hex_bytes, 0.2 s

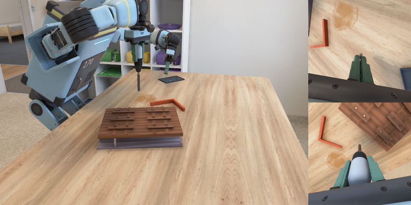R -71 254 1143, -1 100 0, -57 -1 -82, 36. L 69 426 1524, -20 83 -53, -4 53 85, 2. Base. Camera 1286, 0 38 93, 100 1 0

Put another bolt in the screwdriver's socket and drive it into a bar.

8295BB74B800800800FEA82563C8B69CD8F8532F3A800800800
